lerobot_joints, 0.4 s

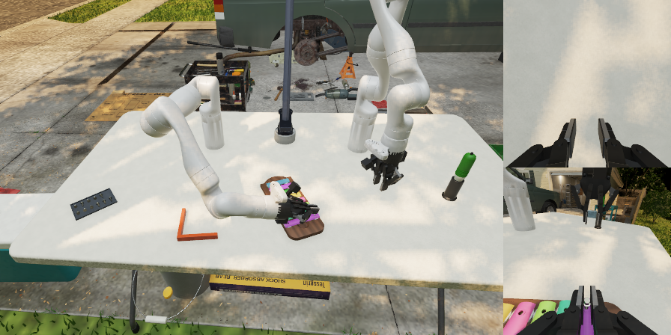R joints -5 79 -40 74 -35 54 132, 510 85 58, -35 87 -36, 91 40 8, 8. L joints 23 26 29 120 -20 39 -95, 420 320 111, 0 0 -100, -91 -41 0, 30. Camera 1209 -29 790, -78 -9 -62, -9 100 -3
{"right_j1.pos": -4.7, "right_j2.pos": 78.7, "right_j3.pos": -40.3, "right_j4.pos": 73.8, "right_j5.pos": -34.5, "right_j6.pos": 54.5, "right_j7.pos": 131.7, "right_grip.pos": 9, "left_j1.pos": 23.4, "left_j2.pos": 25.5, "left_j3.pos": 29.5, "left_j4.pos": 119.9, "left_j5.pos": -20.0, "left_j6.pos": 39.2, "left_j7.pos": -94.6, "left_grip.pos": 35}

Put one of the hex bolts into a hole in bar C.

{"right_j1.pos": -4.7, "right_j2.pos": 79.0, "right_j3.pos": -40.2, "right_j4.pos": 73.7, "right_j5.pos": -34.5, "right_j6.pos": 54.4, "right_j7.pos": 131.8, "right_grip.pos": 6, "left_j1.pos": 23.4, "left_j2.pos": 25.5, "left_j3.pos": 29.5, "left_j4.pos": 119.9, "left_j5.pos": -20.0, "left_j6.pos": 39.2, "left_j7.pos": -94.6, "left_grip.pos": 35}
